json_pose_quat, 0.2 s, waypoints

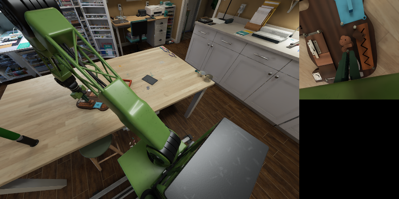R 758 202 18, -14 -13 -98, -67 74 0, 6. Base. Camera -2 145 710, 48 -41 -78, -65 -76 0
{"arm": {"position": [0.758, 0.202, 0.018], "rotation": [0.086, 0.357, -0.930, 0.035], "gripper": 0.006}, "base": [0.000, 0.000, 0.000]}

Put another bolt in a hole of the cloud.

{"arm": {"position": [0.758, 0.202, 0.014], "gripper": 0.000}}
